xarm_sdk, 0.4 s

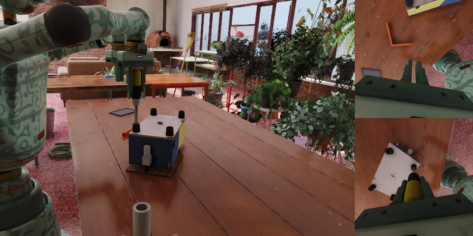R 510 -81 288, 0 0 -100, -86 -50 0, 33. L 427 201 274, 0 0 -100, -71 -71 0, 11. Base. Camera 553 -981 459, 11 95 -29, 99 -10 4
right.set_servo_cartesian([510.4, -80.6, 287.6, -179.9, -0.1, -59.8])
right.set_gripper_position(252)
left.set_servo_cartesian([426.9, 201.3, 273.8, 179.8, 0.0, -45.0])
left.set_gripper_position(82)
base.move(0.0, 0.0, 0.0)

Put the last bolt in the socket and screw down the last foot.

right.set_servo_cartesian([510.7, -81.0, 281.6, -180.2, -0.1, -59.7])
right.set_gripper_position(172)
left.set_servo_cartesian([427.5, 201.3, 273.7, 179.8, 0.0, -45.0])
